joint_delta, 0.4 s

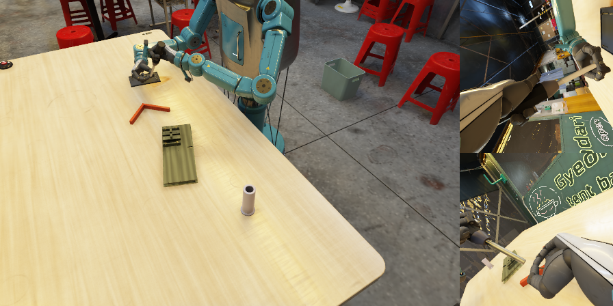R joints 35 6 -5 69 86 -71 2, 545 -45 95, -34 92 -19, 94 34 -3, 0, tips 18 39 106, 19 51 108, 7 45 63. L joints 47 39 -54 114 -18 -9 7, 571 38 247, 94 -28 -17, 18 87 -47, 0, tips 68 -95 78, 21 -31 72, 5 -29 62. Torso joints 255. Base. Camera 839 1181 833, -36 -61 -71, -87 50 1

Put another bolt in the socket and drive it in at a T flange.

R492497494534490505528500t501505497i501496497m500500501 L504502497502504497502500t497500502i500500492m501494495 B500500500
